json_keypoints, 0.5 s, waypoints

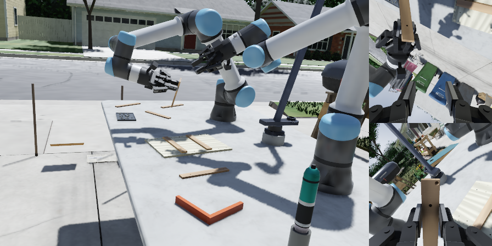R 457 -135 234, -93 30 -22, 36 70 -62, 23. L 393 -7 333, 76 -30 -58, -5 86 -51, 42. Camera 846 1185 443, -31 -91 -26, -95 31 7
{"right": {"points": [568.6, -170.9, 259.8, 449.1, -150.2, 247.2, 464.6, -120.6, 220.9]}, "left": {"points": [301.1, 28.6, 402.0, 390.9, 19.4, 317.1, 394.2, -33.6, 348.8]}}

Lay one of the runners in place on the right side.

{"right": {"points": [583.6, -157.0, 245.4, 478.5, -108.4, 278.4, 480.5, -97.1, 262.0]}, "left": {"points": [255.6, -22.6, 311.0, 357.2, -61.8, 251.9, 354.2, -97.2, 302.5]}}
